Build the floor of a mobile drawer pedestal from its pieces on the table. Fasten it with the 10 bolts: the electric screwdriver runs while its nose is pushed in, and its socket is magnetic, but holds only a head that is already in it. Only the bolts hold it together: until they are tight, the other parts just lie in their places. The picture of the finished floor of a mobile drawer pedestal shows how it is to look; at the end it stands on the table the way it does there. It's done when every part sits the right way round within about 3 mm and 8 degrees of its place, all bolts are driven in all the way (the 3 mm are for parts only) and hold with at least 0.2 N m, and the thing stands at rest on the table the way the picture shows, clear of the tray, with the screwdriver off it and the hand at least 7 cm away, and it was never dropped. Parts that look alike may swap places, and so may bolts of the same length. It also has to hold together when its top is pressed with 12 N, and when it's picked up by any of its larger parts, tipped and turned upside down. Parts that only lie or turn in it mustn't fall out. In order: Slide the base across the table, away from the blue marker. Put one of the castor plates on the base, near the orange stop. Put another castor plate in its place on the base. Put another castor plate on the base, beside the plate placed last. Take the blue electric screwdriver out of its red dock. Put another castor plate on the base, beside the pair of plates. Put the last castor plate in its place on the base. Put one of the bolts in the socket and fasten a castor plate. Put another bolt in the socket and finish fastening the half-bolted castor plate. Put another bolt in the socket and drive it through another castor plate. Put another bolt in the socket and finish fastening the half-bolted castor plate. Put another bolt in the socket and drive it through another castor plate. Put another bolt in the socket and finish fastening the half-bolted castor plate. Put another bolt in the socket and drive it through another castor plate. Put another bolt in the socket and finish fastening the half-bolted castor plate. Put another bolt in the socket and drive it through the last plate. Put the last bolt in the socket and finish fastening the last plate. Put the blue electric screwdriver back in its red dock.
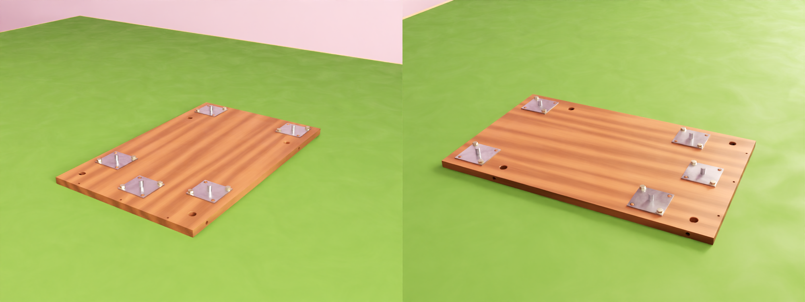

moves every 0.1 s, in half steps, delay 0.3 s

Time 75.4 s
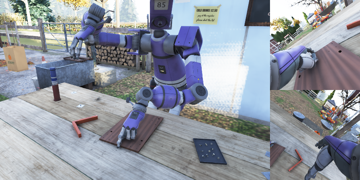C521 R442541476500600500443500418096t515488623i521606624m504606625r487607622e432527559 L494628425492598484542518589000t533422594i529388620m505460564r490462559e581592477

L505508508
L505506510
L505508510
L505508508
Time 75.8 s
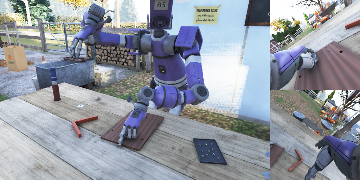C521 R442541476500600500443500418096t515488623i521606624m504606625r487607622e431527559 L495628427491598483542519589000t533422594i529389621m505460564r490462559e582593477

L507508507
L505508508
L505506508
hold
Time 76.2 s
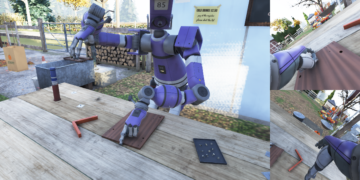C521 R442541476500600500443500418096t515488623i521606624m504606625r487607622e431527559 L496628430491598483542519589000t533422594i528389621m505460564r490462559e584594478

hold
hold
Li500503501
Le403604657
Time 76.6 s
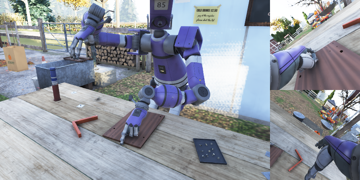C521 R442541476500600500443500418096t515488623i521606624m504606625r487607622e431527559 L497628431492598484542518589000t533422594i529388621m505460564r490462559e584594478

Li500504501
Li500501500
Li500499500
hold
hold
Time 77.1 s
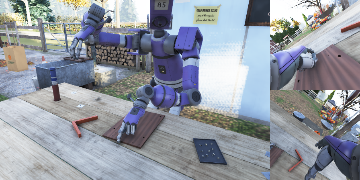C521 R442541476500600500443500418096t515488623i521606624m504606625r487607622e432527559 L493626431490598484544519588000t533422594i529391621m505460564r490462559e575605493

Li497504502
Li496504502
L501502494e501494490
L499500492i496504502
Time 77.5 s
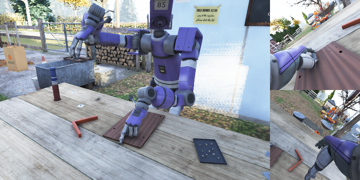C521 R442541476500600500443500418096t515488623i521606624m504606625r487607622e431527559 L496628431492598484543518589000t533422594i531388620m505460564r490462559e573607498

L499494490i496504501e504488478
L499486492i496503501
L501474492
L498462496i500499500
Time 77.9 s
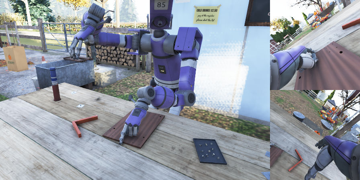C521 R442541476500600500443500418096t515488623i521606624m504606625r487607622e431527559 L496627431492598484543518589000t533422594i530389621m505460564r490462559e573606497

L498452498i502498499
L500458498
L504474500502502498500
L510488499508504495500
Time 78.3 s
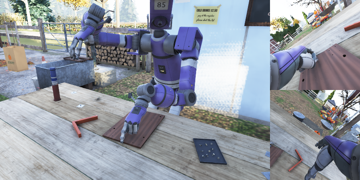C521 R442541476500600500443500418096t515488623i521606624m504606625r487607622e431527559 L496623429493599484542517589000t533422594i526392622m505460564r490462559e572604493

L522492500515506493500e508486475
L536490503525510488500
L553484503532514481500
L565478506536520479500
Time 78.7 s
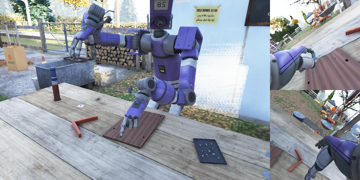C521 R442541476500600500443500418096t515488623i521606624m504606625r487607622e431527559 L497617429494599487544515589000t533422594i528390621m505460564r490462559e571603491

L575474509534522479500
L581474511528524481500
L585474513521524486500
L590474514509524493500e567488486
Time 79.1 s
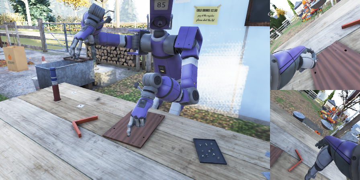C521 R442541476500600500443500418096t515488623i521606624m504606625r487607622e431527559 L507614431505600507552491585000t533422594i528390621m505460564r490462559e574598484

L590476516500524500500e601484489
L590476518493526509500e626478499
L590476518487524517500
L580476519484522521500
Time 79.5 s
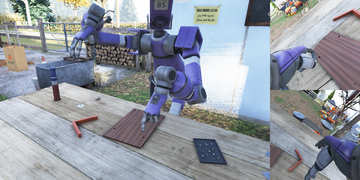C521 R442541476500600500443500418096t515488623i521606624m504606625r487607622e431527559 L525608434517597519564474572000t533422594i528390621m505460564r490462559e584595479

L566482516484518520500
L547488510485512515500
L526494504493506511500
L512496503496502504500
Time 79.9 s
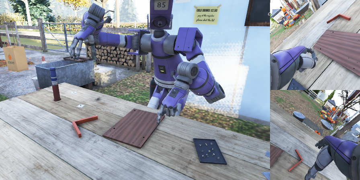C521 R442541476500600500443500418096t515488623i521606624m504606625r487607622e431527559 L543603438509599508578488562000t533422594i528390621m505460564r490462559e608593483

hold
L502500500500500500500
hold
hold
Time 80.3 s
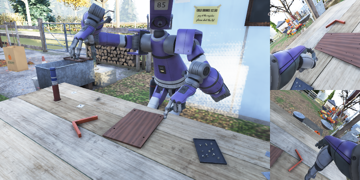C521 R442541476500600500443500418096t515488623i521606624m504606625r487607622e431527559 L549601439501600501582499557000t533422594i528390621m505460564r490462559e617593490

hold
hold
hold
hold
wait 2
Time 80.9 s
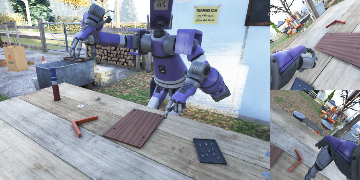C521 R442541476500600500443500418096t515488623i521606624m504606625r487607622e431527559 L549601439501600501582499557000t533422594i528390621m505460564r490462559e617593490

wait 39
E489500
E463500
E429500
E397500
E376500
E372500
E385500
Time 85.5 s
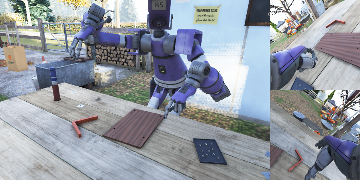C521 R442541476500600500443500418096t515488623i521606624m504606625r487607622e431527559 L550601439501600501582499557000t533422594i528390621m505460564r490462559e617593490

E414500
hold
hold
hold
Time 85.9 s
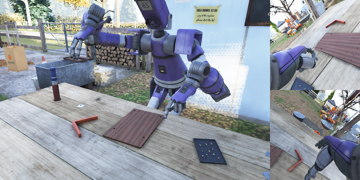C521 R442541476500600500443500418096t515488623i521606624m504606625r487607622e431527559 L549601439501600501582499557000t533422594i528390621m505460564r490462559e617593490

hold
hold
hold
hold
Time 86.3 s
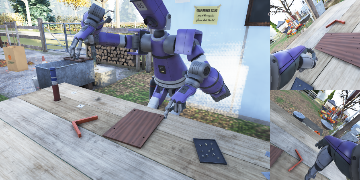C521 R442541476500600500443500418096t515488623i521606624m504606625r487607622e431527559 L549601439501600501582499557000t533422594i528390621m505460564r490462559e617593490

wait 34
Ri498500500m500487500r500495501
Ri496500500m500461491r500472499
Ri495500500m501443468r501440477
Rm502452453r502440452
Ri498500500m502475459r504465451
Rm501494478r502491466
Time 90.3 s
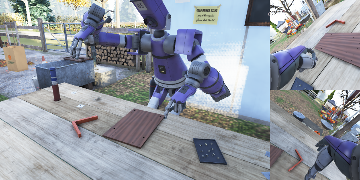C521 R442541476500600500443500418090t515488623i518605624m504580622r487589622e431527559 L549601439501600501582499557000t533422594i528390621m505460564r490462559e617593490

hold
Rm500500498r500500494
hold
hold
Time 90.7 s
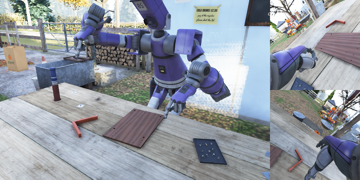C521 R442541476500600500443500418072t515488623i516605624m506544576r490540570e431527559 L549601439501600501582499557000t533422594i528390621m505460564r490462559e617593490

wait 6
R505504497498500496500
R516510493496500489500
R529518487494500479500
R541522482491500470500e498520499
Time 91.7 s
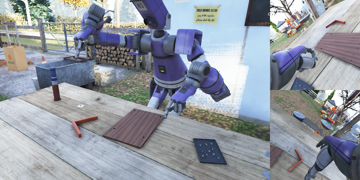C521 R442541476500600500443500418072t515488623i516605624m506544575r490541566e431527559 L549601439501600501582499557000t533422594i528390621m505460564r490462559e617593490

R554526477490500458500
R567528477488502449500e497532500
R579526476488506436500
R586518477489510424500e499548502
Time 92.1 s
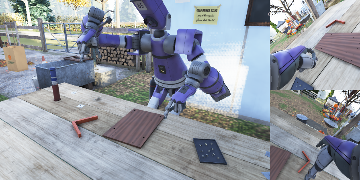C521 R449544472517598495443505418072t515488623i516605624m506544575r490541566e431530558 L549601439501600501582499557000t533422594i528390621m505460564r490462559e617593490

R593508480492512414500
R592496485497516405500e502558507
R588480486504520390500
R573462490510522379500e504568514
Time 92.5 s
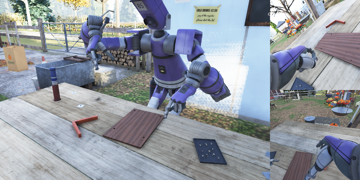C521 R468548467560579485447526419072t515488623i516605624m506544575r490541566e431538558 L549601439501600501582499557000t533422594i528390621m505460564r490462559e617593490

R552452490518524370500
R522442492528526361500
R488440490537526352500e516578528
R453450488544524348500
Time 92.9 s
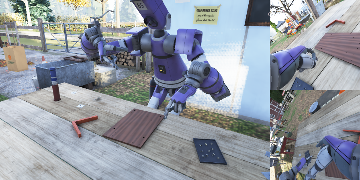C521 R485543464594525477467559426072t515488623i516605624m506544575r490541566e432551559 L549601439501600501582499557000t533422594i528390621m505460564r490462559e617593490

R431460480544522350500
R429468473536520370500
R433476469530518383500
R433488471527518388500
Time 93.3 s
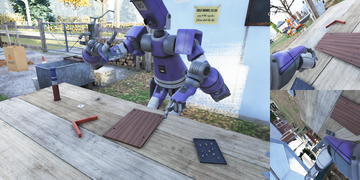C521 R481526461558435451541575448072t515488623i516606624m506544575r490541566e435567565 L549601439501600501582499557000t533422594i528390621m505460564r490462559e617593490

R431506477524516388500
R429524483522514387500
R429542489521514385500e510520503
R431558496518516386500e510518503
